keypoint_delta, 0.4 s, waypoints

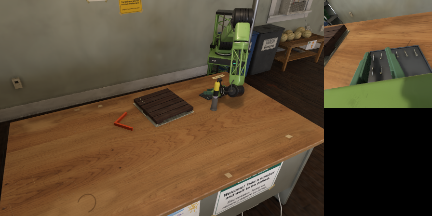R 320 841 1464, -67 39 63, 68 0 73, 39. Base. Camera 876, 0 56 83, 100 1 0

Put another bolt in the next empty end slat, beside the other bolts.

R500500500503502503497502497 B500500500
